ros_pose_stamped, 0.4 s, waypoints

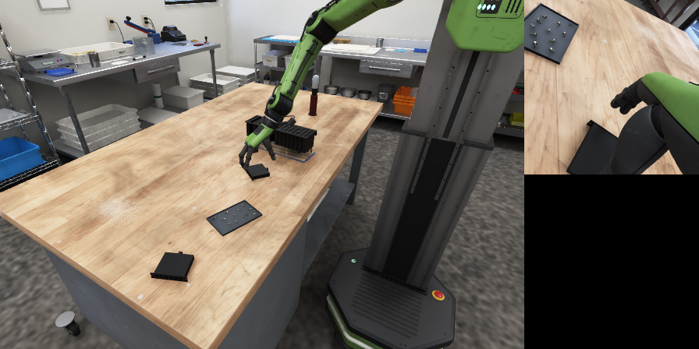R 178 -559 64, -4 4 -100, 83 -56 -6, 96, tips 15 -12 123, 23 105 124, 6 106 125, -10 40 66. Base. Camera 974 -66 606, -72 -43 -54, -51 86 0
pose: {position: {x: 0.1783, y: -0.5586, z: 0.0643}, orientation: {x: -0.883, y: -0.468, z: 0.010, w: 0.027}}
gripper: {position: 0.0960}
thumb: {thumb_x: 0.0149, thumb_y: -0.0123, thumb_z: 0.1229}
index: {index_x: 0.0234, index_y: 0.1053, index_z: 0.1245}
middle: {middle_x: 0.0061, middle_y: 0.1061, middle_z: 0.1252}
ring: {ring_x: -0.0098, ring_y: 0.0401, ring_z: 0.0658}
base: {forward: 0.0000, left: 0.0000, turn_left: 0.000}

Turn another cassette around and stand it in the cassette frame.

pose: {position: {x: 0.1789, y: -0.5572, z: 0.0560}, orientation: {x: -0.885, y: -0.464, z: 0.001, w: 0.023}}
gripper: {position: 0.0959}
thumb: {thumb_x: 0.0149, thumb_y: -0.0093, thumb_z: 0.1239}
index: {index_x: 0.0234, index_y: 0.1033, index_z: 0.1255}
middle: {middle_x: 0.0061, middle_y: 0.1033, middle_z: 0.1252}
ring: {ring_x: -0.0099, ring_y: 0.0408, ring_z: 0.0657}
